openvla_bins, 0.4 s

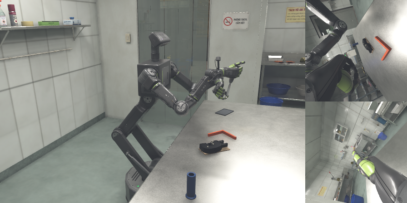R 567 -241 1719, 53 -43 73, 85 30 -43, 0, tips 65 95 80, 22 52 78, 5 50 78, -12 48 77, -29 50 75. L 519 -21 1785, 56 61 -56, 81 -23 54, 0, tips 18 -41 106, 20 -54 107, 7 -44 63, -11 -43 56, -22 -42 51. Base. Camera 749, -2 -95 -30

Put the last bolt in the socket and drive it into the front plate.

128 128 128 128 128 128 0 128 128 128 128 128 128 128 128 128 128 128 128 128 128 128 130 119 122 128 128 126 1 128 128 128 128 128 128 128 128 128 128 128 128 128 128 128 128 128 128
